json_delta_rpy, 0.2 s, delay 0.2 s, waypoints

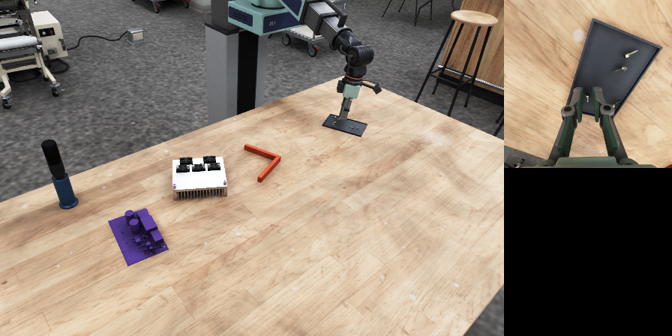R 615 -106 32, -3 -4 -100, 70 -72 0, 14. Base. Camera 1339 -1187 723, -59 52 -61, 64 77 4

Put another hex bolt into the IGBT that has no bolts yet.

{"arm": {"position": {"x": -2.8, "y": -0.3, "z": -2.0}, "rotation": {"roll": 0.0, "pitch": 0.1, "yaw": 0.1}}, "base": {"forward": 0.0, "left": -0.7, "turn_left": 0.0}}
